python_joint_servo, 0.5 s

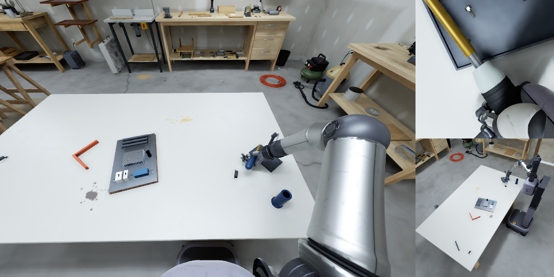R joints 117 26 -1 87 -136 39 -114, 532 -183 806, 47 83 -31, -32 -16 -93, 0, tips 14 56 98, 18 61 105, 4 32 102, -10 43 100. Torso joints 738. Base. Head 0 50. Camera 129 -2 1407, 65 0 -76, 0 -100 0
arm.servo_j([2.039, 0.447, -0.023, 1.526, -2.375, 0.684, -1.989])
arm.gripper.move(0.000)
arm.move_thumb(0.014, 0.056, 0.098)
arm.move_index(0.018, 0.061, 0.105)
arm.move_middle(0.004, 0.032, 0.102)
arm.move_ring(-0.010, 0.043, 0.100)
torso.move(0.738)
base.move(0.000, 0.000, 0.000)
head.move(-0.001, 0.866)

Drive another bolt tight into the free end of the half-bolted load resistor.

arm.servo_j([2.019, 0.544, 0.031, 1.523, -2.337, 0.692, -2.067])
arm.move_thumb(0.015, 0.069, 0.090)
arm.move_index(0.017, 0.053, 0.103)
arm.move_middle(0.005, 0.027, 0.099)
